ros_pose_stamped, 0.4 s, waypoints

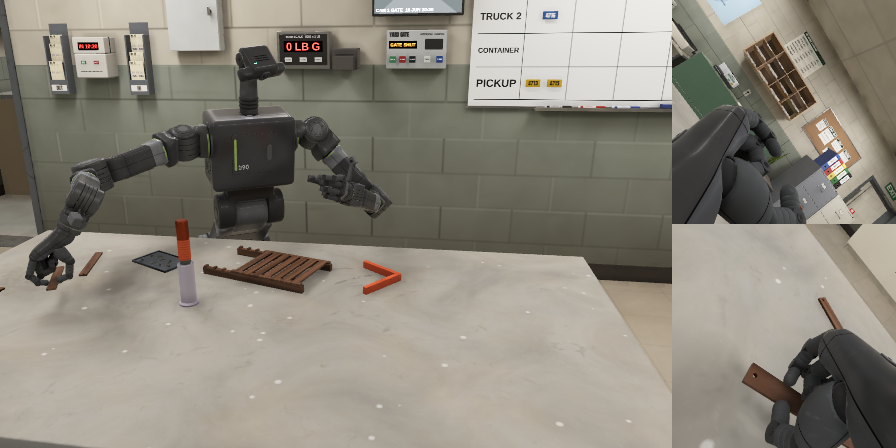R 546 -619 55, 8 5 -100, -5 -100 -6, 7, tips 18 31 106, 18 63 107, 6 45 63, -10 43 56, -22 42 51. L 523 52 249, 6 -95 30, -96 -14 -23, 18, tips 17 -24 107, 17 -70 107, 6 -44 74, -10 -40 66, -21 -39 59. Base. Camera 1980 -471 618, -88 36 -31, 38 93 -1
right_pose: {position: {x: 0.5465, y: -0.6194, z: 0.0550}, orientation: {x: -0.999, y: 0.024, z: -0.039, w: 0.028}}
right_gripper: {position: 0.0074}
right_thumb: {thumb_x: 0.0176, thumb_y: 0.0314, thumb_z: 0.1062}
right_index: {index_x: 0.0178, index_y: 0.0630, index_z: 0.1074}
right_middle: {middle_x: 0.0060, middle_y: 0.0446, middle_z: 0.0629}
right_ring: {ring_x: -0.0101, ring_y: 0.0430, ring_z: 0.0558}
right_little: {little_x: -0.0217, little_y: 0.0420, little_z: 0.0509}
left_pose: {position: {x: 0.5228, y: 0.0515, z: 0.2493}, orientation: {x: 0.380, y: -0.454, z: 0.651, w: 0.475}}
left_gripper: {position: 0.0182}
left_thumb: {thumb_x: 0.0166, thumb_y: -0.0237, thumb_z: 0.1067}
left_index: {index_x: 0.0169, index_y: -0.0701, index_z: 0.1073}
left_middle: {middle_x: 0.0064, middle_y: -0.0438, middle_z: 0.0738}
left_ring: {ring_x: -0.0103, ring_y: -0.0402, ring_z: 0.0658}
left_little: {little_x: -0.0214, little_y: -0.0390, little_z: 0.0594}
base: {forward: 0.0000, left: 0.0000, turn_left: 0.000}

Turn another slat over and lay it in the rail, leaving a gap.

right_pose: {position: {x: 0.5403, y: -0.4862, z: 0.1049}, orientation: {x: -0.971, y: -0.140, z: -0.152, w: 0.120}}
right_gripper: {position: 0.0000}
right_thumb: {thumb_x: 0.0185, thumb_y: 0.0383, thumb_z: 0.1035}
right_index: {index_x: 0.0188, index_y: 0.0564, index_z: 0.1044}
right_middle: {middle_x: 0.0061, middle_y: 0.0444, middle_z: 0.0627}
right_ring: {ring_x: -0.0102, ring_y: 0.0428, ring_z: 0.0560}
right_little: {little_x: -0.0213, little_y: 0.0418, little_z: 0.0514}
left_pose: {position: {x: 0.5242, y: 0.0436, z: 0.2513}, orientation: {x: 0.381, y: -0.454, z: 0.651, w: 0.474}}
left_gripper: {position: 0.0186}
left_thumb: {thumb_x: 0.0167, thumb_y: -0.0232, thumb_z: 0.1067}
left_index: {index_x: 0.0169, index_y: -0.0697, index_z: 0.1073}
left_middle: {middle_x: 0.0065, middle_y: -0.0438, middle_z: 0.0739}
left_ring: {ring_x: -0.0103, ring_y: -0.0403, ring_z: 0.0655}
left_little: {little_x: -0.0213, little_y: -0.0389, little_z: 0.0594}
base: {forward: 0.0000, left: 0.0001, turn_left: 0.000}
